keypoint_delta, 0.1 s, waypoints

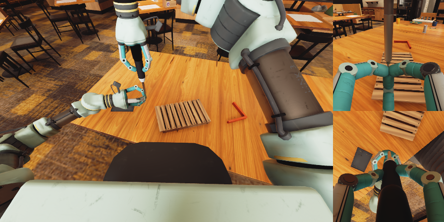R -105 241 380, -2 100 -2, -2 -2 -100, 22, tips 0 -17 146, 23 9 146, -13 9 146. L -99 401 379, 95 10 29, 30 -50 -81, 0, tips 0 8 132, 6 -4 132, -7 -4 132. Base. Camera 599, 0 81 58, 100 0 0

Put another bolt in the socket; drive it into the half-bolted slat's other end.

R499498500501500486501501515t502517491i470487482m523489486 L499498499t500498499i496503497m503503497 B500500500
